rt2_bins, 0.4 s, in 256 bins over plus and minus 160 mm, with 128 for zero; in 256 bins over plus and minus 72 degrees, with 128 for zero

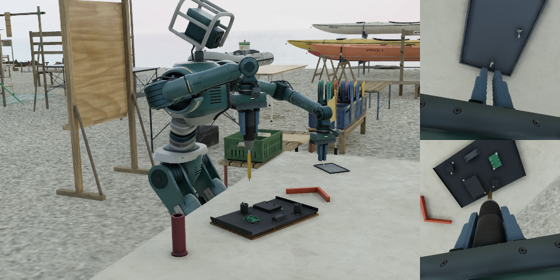R 411 -398 1056, 0 0 -100, -62 -78 0, 36. L 462 348 795, -3 4 -100, -67 -74 -1, 10. Base. Camera 1062 -1982 1379, -44 88 -20, 90 44 -3

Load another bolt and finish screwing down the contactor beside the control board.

0 125 105 79 128 128 119 254 128 128 128 128 128 128 231 128 128 128
